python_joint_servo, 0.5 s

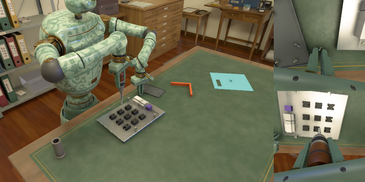R joints 112 43 -85 111 -120 121 29, 468 -174 233, 0 0 -100, 0 -100 0, 38. L joints 92 25 -101 105 -131 93 24, 453 74 19, -1 0 -100, -51 -86 0, 8. Torso joints 236. Base. Camera 930 -903 775, -38 73 -57, 89 45 -1
right.servo_j([1.956, 0.746, -1.491, 1.946, -2.098, 2.104, 0.502])
right.gripper.move(0.038)
left.servo_j([1.608, 0.433, -1.765, 1.826, -2.286, 1.624, 0.416])
left.gripper.move(0.008)
torso.move(0.236)
base.move(0.000, 0.000, 0.000)

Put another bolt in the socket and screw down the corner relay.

right.servo_j([1.958, 0.745, -1.491, 1.943, -2.097, 2.105, 0.499])
right.gripper.move(0.028)
left.servo_j([1.588, 0.430, -1.772, 1.810, -2.297, 1.606, 0.416])
left.gripper.move(0.009)
